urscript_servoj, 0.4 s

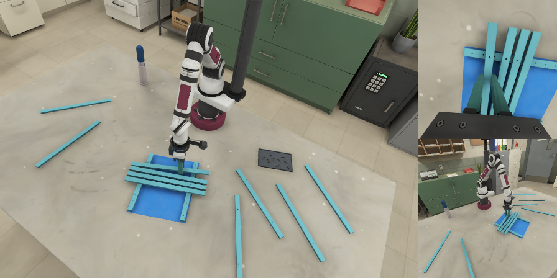R joints -14 36 120 -3 29 66, 329 87 31, -1 3 -100, 89 45 0, 17. Camera 809 435 902, -59 -30 -75, -54 84 9
servoj([-0.2380, 0.6204, 2.0965, -0.0595, 0.4994, 1.1477])
rq_move(202)

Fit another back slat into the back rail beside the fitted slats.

servoj([-0.2380, 0.6290, 2.0900, -0.0606, 0.4964, 1.1506])
rq_move(255)
